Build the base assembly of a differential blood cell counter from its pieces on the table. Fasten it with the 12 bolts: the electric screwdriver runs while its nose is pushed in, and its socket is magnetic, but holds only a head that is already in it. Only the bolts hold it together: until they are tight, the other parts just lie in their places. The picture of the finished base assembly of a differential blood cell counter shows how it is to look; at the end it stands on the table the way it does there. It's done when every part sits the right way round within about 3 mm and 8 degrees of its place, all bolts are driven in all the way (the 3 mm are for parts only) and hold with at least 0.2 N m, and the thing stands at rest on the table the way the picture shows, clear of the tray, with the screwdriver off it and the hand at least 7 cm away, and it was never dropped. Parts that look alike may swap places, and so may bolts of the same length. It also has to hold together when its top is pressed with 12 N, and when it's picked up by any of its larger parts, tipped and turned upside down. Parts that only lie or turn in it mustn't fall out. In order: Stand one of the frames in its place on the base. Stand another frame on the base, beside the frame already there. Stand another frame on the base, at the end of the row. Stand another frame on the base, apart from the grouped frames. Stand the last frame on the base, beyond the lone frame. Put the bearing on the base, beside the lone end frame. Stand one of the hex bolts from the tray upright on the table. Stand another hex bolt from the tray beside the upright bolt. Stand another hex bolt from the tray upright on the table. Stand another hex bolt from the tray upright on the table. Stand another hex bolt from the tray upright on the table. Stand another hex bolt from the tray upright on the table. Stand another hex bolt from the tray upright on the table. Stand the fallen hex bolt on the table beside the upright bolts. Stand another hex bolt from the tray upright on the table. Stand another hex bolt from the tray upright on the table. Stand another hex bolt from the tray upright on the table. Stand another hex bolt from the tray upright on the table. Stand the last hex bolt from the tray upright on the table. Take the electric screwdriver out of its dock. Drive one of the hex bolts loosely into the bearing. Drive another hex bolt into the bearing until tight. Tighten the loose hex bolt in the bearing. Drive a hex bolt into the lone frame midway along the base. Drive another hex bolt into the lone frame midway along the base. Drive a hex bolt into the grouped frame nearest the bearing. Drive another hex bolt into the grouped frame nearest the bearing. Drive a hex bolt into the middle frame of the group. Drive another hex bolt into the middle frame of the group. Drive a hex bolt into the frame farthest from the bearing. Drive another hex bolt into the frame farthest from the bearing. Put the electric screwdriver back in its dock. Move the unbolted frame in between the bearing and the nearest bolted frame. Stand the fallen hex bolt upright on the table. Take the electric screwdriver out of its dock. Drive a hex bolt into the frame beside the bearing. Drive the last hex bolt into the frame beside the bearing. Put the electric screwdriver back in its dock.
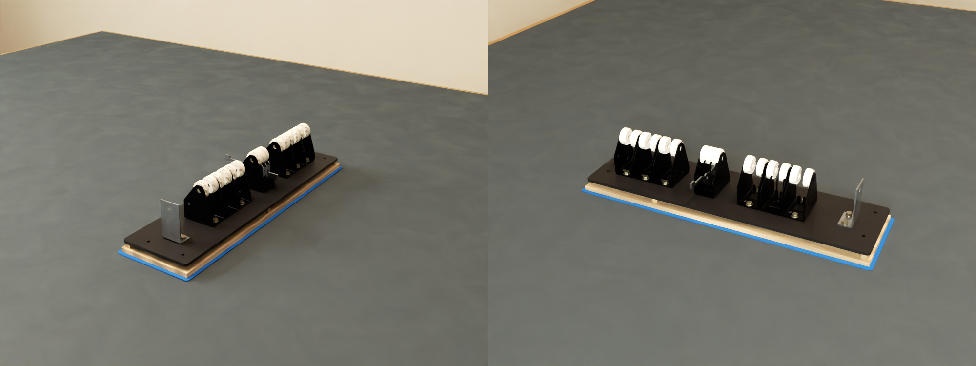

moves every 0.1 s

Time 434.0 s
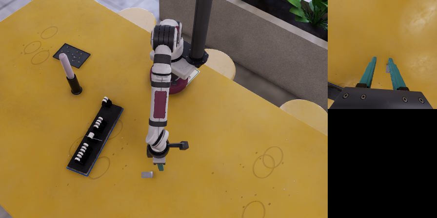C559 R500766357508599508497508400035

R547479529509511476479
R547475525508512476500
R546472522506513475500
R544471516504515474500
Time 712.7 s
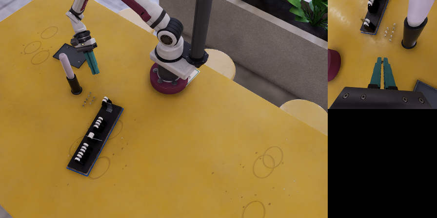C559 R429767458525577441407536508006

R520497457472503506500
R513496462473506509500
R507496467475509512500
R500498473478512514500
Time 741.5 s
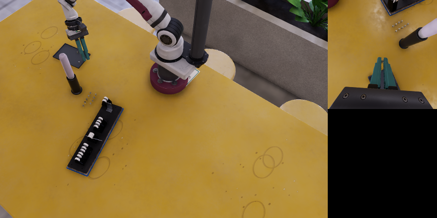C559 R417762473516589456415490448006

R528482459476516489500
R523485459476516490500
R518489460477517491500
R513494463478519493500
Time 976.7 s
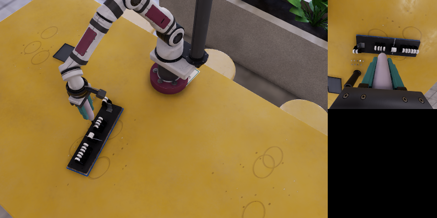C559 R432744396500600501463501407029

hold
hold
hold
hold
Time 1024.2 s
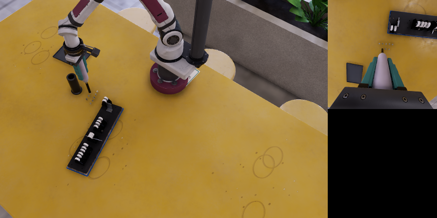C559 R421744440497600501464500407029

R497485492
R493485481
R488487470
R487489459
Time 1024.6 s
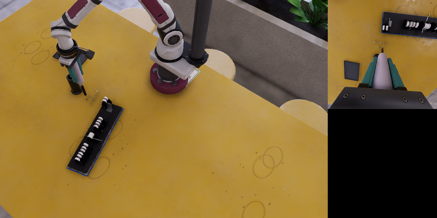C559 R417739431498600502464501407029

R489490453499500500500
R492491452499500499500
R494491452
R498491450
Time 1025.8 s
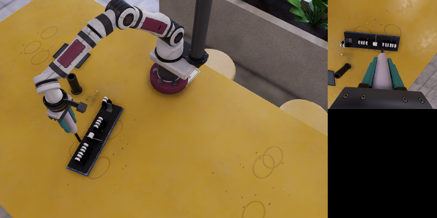C559 R422732375499600501463501407029

R504519490
R500521497
R499518500
R499512500
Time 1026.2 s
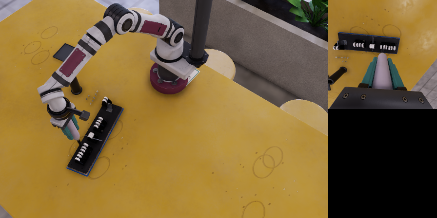C559 R422741373500600501463501407029

R500505500
R500501500
hold
R500499500500501500500
hold
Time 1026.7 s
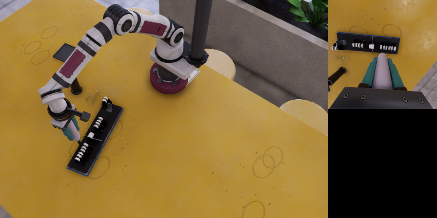C559 R422742373500600501463501407029

hold
hold
hold
hold
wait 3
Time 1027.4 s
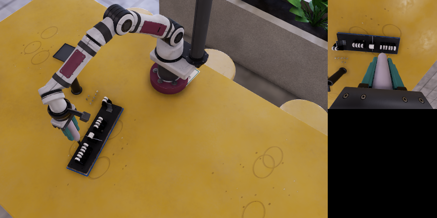C559 R422742373499600501463501407029

hold
hold
hold
hold
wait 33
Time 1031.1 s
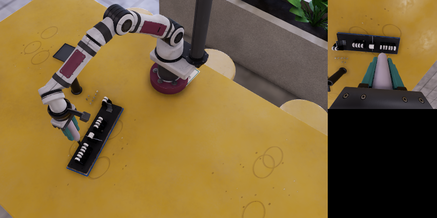C559 R422742373499600501463501407029

hold
R501499500
R503499500
hold
hold
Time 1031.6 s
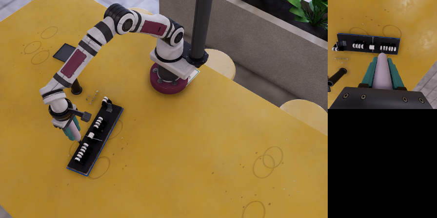C559 R423742373499600501463501407029

hold
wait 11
R500501500
R500503500
R500503500
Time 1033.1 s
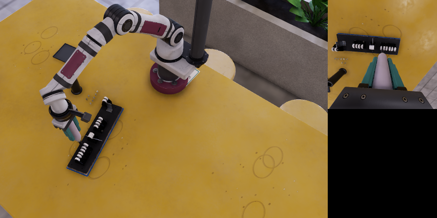C559 R423742373500600501463501407029

hold
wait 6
R500500500
R500501500
R500502500
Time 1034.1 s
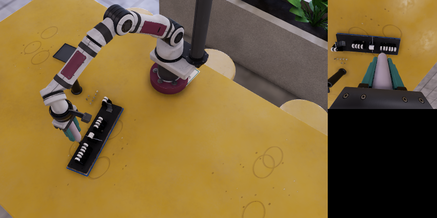C559 R423743373500600501463501407029

hold
R500502500
R500503500
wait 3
R500503500
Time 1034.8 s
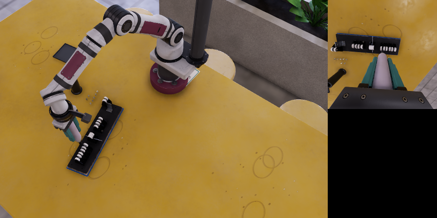C559 R423743373500600501463501407029

hold
hold
hold
hold
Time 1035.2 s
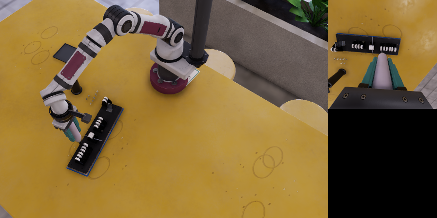C559 R423744373500600501463501407029

hold
hold
R500503500
hold
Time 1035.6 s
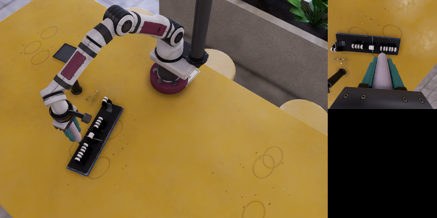C559 R423744373500600501463501407029

hold
hold
hold
hold
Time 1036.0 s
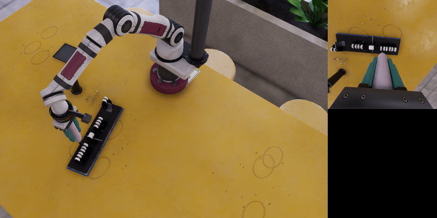C559 R423744373500600501463501407029

R500503500
hold
hold
hold
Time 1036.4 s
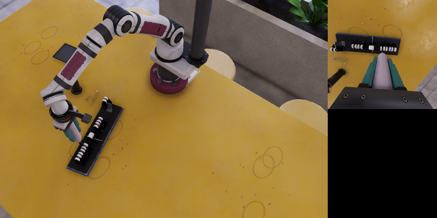C559 R423744373500600501463501407029

hold
hold
R500503500
hold
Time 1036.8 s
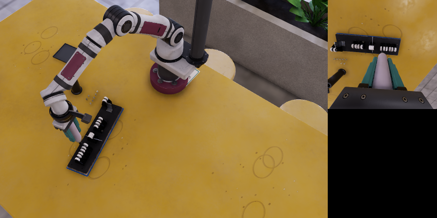C559 R423744373500600501463501407029

hold
hold
R500503500
hold
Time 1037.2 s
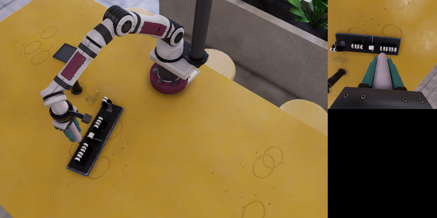C559 R423744373500600501463501407029

hold
hold
R500503500
hold
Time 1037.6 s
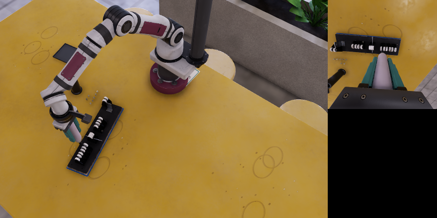C559 R423744373500600501463501407029

hold
hold
hold
R500503500
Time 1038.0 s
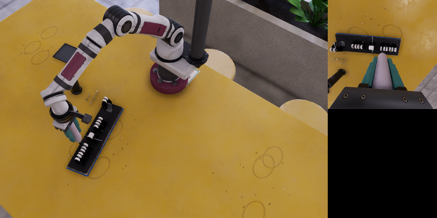C559 R423744373500600501463501407029

hold
hold
hold
hold
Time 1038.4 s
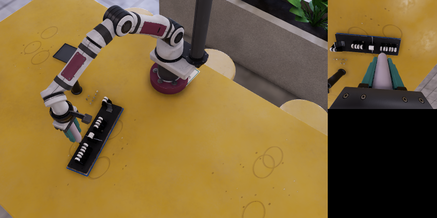C559 R423744373500600501463501407029

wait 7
R500501500
R500498500
R500494500
R499489500
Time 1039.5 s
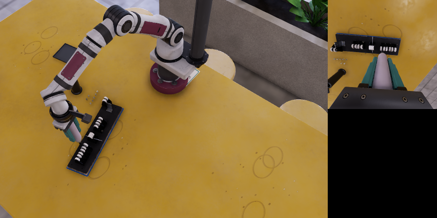C559 R423744373500600501463501407029

R498479501
R497470502
R496469507
R492476517
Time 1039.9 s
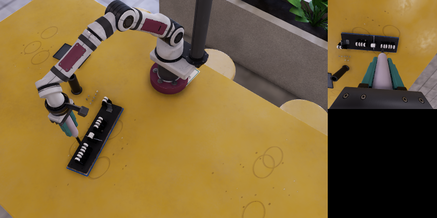C559 R422733374499600501463500407029

R488486529
R485495541
R485503548501501501500
R487507552
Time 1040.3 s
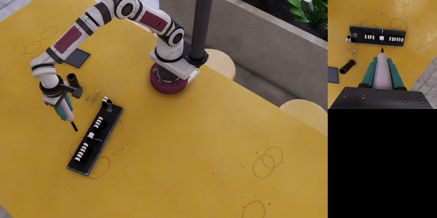C559 R416731389499600500462499407029

R490508553
R493507553
R496507553502501501500
R498507553
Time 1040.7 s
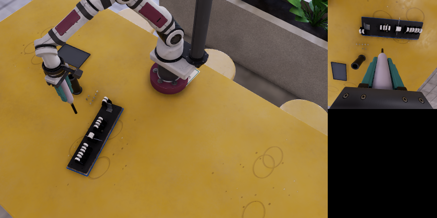C559 R413734411498600500462499408029

R501508552
R505509549
R508511544501501500500
R510513536
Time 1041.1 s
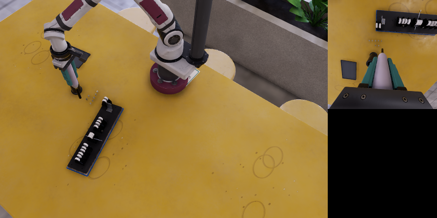C559 R414738430497600500461499408029

R509513525501501500500
R506511513
R502507505
hold
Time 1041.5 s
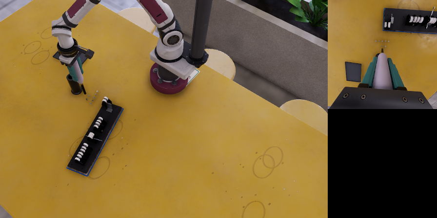C559 R417743437497600501460500408029

hold
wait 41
R504502499
R508505498
R509506497
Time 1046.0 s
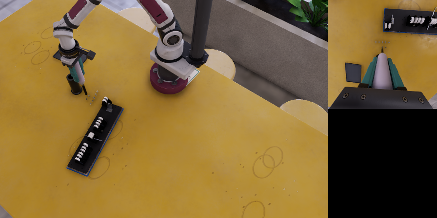C559 R418744437497600501460500408029

R506503498
hold
hold
hold
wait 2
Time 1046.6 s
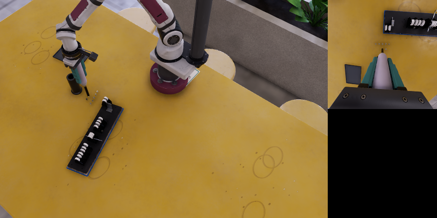C559 R420745436497600501460500408029

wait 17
R500500500
R500501500
R500501500
hold
R500500500
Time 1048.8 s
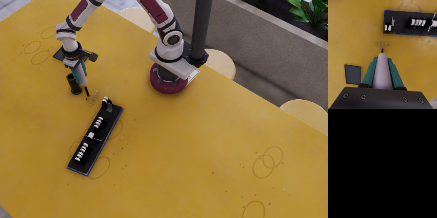C559 R420745436497600501460500408029

hold
hold
hold
hold
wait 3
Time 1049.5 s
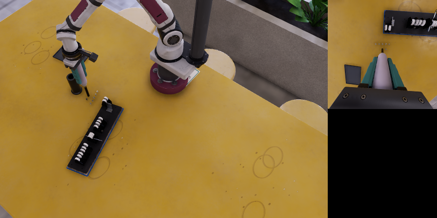C559 R420746436497600501460500408029

hold
hold
hold
hold
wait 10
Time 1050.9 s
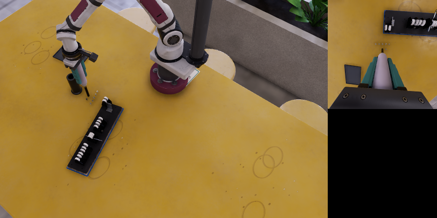C559 R420746436497600501460500408029

hold
hold
R500497500
R500494500
R499488498
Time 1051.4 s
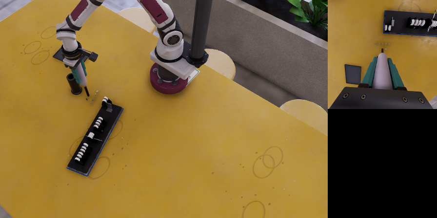C559 R420745436497600501460500408029

R497482493
R494477483
R492475471500499500500
R493473461
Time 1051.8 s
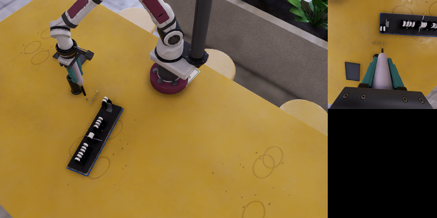C559 R418736430497600502460501408029

R495474454499499499500
R498478451
R501483450499499500500
R505487450499499500500
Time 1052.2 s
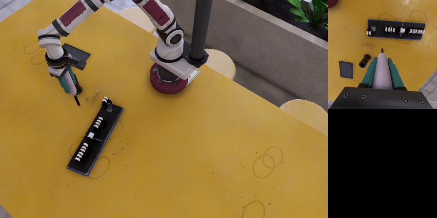C559 R417727411498600502461501408029

R507492452
R510497451
R513500450499499499500
R517504449
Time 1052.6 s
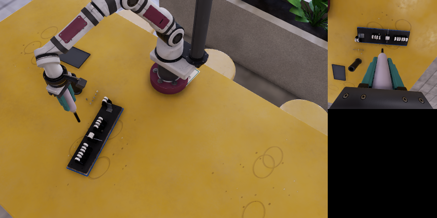C559 R421725391499600502462502407029

R520508450
R520513455
R518517464
R513522477
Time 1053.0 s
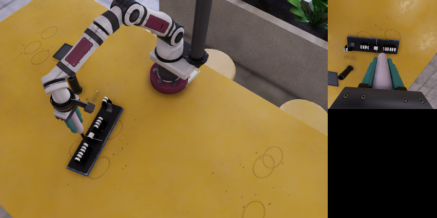C559 R429730373499600502463502407029

R507525489
R502524497
R500519500
R499512501
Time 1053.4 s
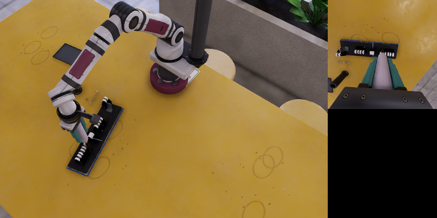C559 R430739370499600501463501407029

R499507502
hold
R500500501
hold
hold
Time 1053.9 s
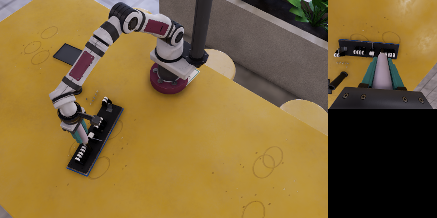C559 R430741370499600501463501407029

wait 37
R499499500
hold
R499499500
hold
hold
hold
hold
hold
hold
hold
hold
hold
hold
hold
hold
R500500500
R500502501
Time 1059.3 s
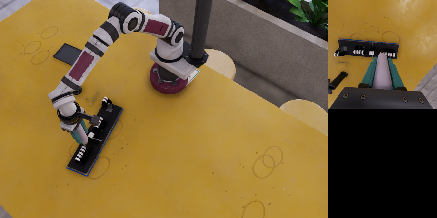C559 R430741370499600501463501407029

R500504501
hold
R500502501
hold
